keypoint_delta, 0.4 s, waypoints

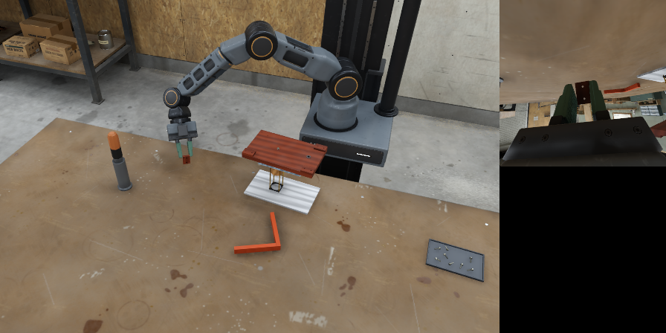R -217 910 1135, 14 78 -61, 97 2 26, 23. Base. Camera 979, 0 65 76, 100 0 0

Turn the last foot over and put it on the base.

R583412443502544586454545583 B500500500
